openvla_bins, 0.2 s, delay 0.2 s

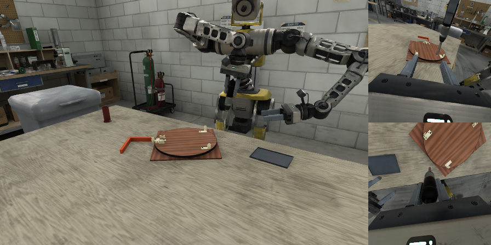R 201 -134 947, -10 89 44, -87 -30 40, 31. L 340 -29 915, -96 10 25, 19 -37 91, 57. Base. Camera 481, -4 -93 -37

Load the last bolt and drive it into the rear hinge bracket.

112 131 144 134 125 135 48 130 126 126 128 128 128 139 128 128 128
